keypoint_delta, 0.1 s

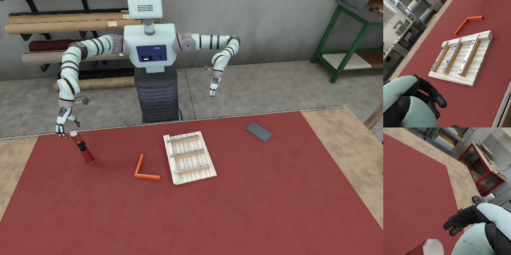R -538 724 619, 8 100 -2, -51 3 -86, 58, tips 13 4 105, 18 75 106, 3 75 105. L 134 809 977, 0 100 0, 22 0 98, 18, tips 14 -18 90, 14 -61 91, 5 -36 62. Base. Camera 981, 1 75 66, 100 -1 0

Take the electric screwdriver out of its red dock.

R496525503511498500497500498t500500500i500500500m500500499 L500500500501500505499500496t500500500i500500500m500500500 B500500500
